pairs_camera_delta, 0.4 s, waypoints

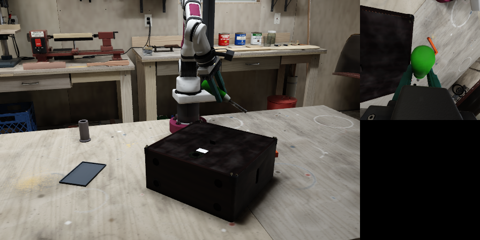R 140 -84 1097, 39 73 57, 48 -69 55, 29. Camera 553, 0 -94 -34

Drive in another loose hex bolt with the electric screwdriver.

position x=+30 y=+7 z=-22 rotation rx=-22.0 ry=-23.8 rz=-17.4 grip=-29
